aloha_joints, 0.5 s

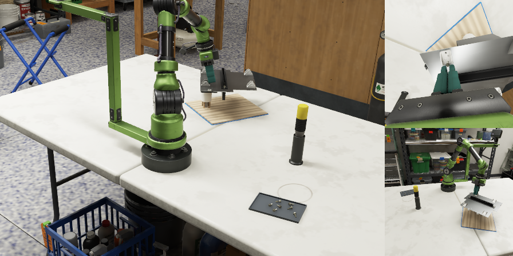R joints -51 21 -31 102 -21 66 56, 398 133 917, 14 -19 -97, 78 63 -1, 6. Camera -1131 -1054 1618, 69 58 -43, 65 -76 3
[-0.886, 0.364, -0.546, 1.778, -0.364, 1.153, 0.981, 0.06]

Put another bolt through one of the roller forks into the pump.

[-0.895, 0.368, -0.549, 1.783, -0.373, 1.143, 0.997, 0.01]
